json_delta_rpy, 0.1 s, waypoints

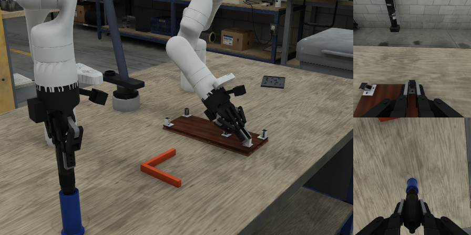R 439 -588 187, 0 1 -100, 98 -21 0, 28. L 515 -42 60, 74 3 -67, 4 -100 0, 12. Camera 1074 -1027 571, -58 72 -38, 77 63 1

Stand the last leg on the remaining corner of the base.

{"right": {"position": {"x": 0.5, "y": 0.6, "z": 0.0}, "rotation": {"roll": 0.0, "pitch": -0.2, "yaw": 0.4}, "grip": 0.00}, "left": {"position": {"x": -0.3, "y": -0.6, "z": -5.3}, "rotation": {"roll": -0.5, "pitch": 0.2, "yaw": 0.0}, "grip": 0.00}}
